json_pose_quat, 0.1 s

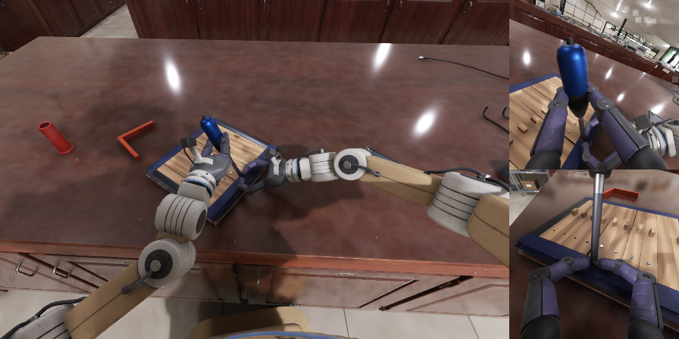R 506 -27 31, 31 86 -41, 94 -34 0, 11, tips 0 -14 130, 0 13 131. L 519 -3 176, 92 -37 -11, -29 -86 42, 17, tips 0 -9 150, 0 -43 157. Base. Head -8 50. Camera 103 -12 548, 63 -9 -77, -14 -99 0
{"right": {"position": [0.506, -0.027, 0.031], "rotation": [0.313, -0.687, -0.483, -0.445], "gripper": 0.011, "thumb": [0.000, -0.014, 0.130], "index": [0.000, 0.013, 0.131]}, "left": {"position": [0.519, -0.003, 0.176], "rotation": [0.263, 0.746, 0.022, 0.612], "gripper": 0.017, "thumb": [0.000, -0.009, 0.150], "index": [0.000, -0.043, 0.157]}, "base": [0.000, 0.000, 0.000], "head": [-0.141, 0.874]}

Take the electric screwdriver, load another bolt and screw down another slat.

{"right": {"gripper": 0.014, "thumb": [0.000, -0.016, 0.130], "index": [0.000, 0.015, 0.131]}, "left": {"position": [0.520, -0.001, 0.182], "gripper": 0.002, "thumb": [0.002, -0.060, 0.105], "index": [-0.002, 0.026, 0.139]}, "base": [0.000, 0.000, -0.001], "head": [-0.140, 0.874]}
